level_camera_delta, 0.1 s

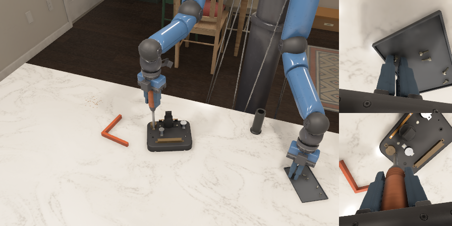R -67 731 865, 0 100 -1, 83 0 -56, 32. L 453 895 644, -11 98 -19, 86 0 -51, 9. Base. Camera 1674, 0 68 74, 100 0 0

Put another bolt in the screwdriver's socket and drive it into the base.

R500500502500500500468 L500500501500500500497 B500500500
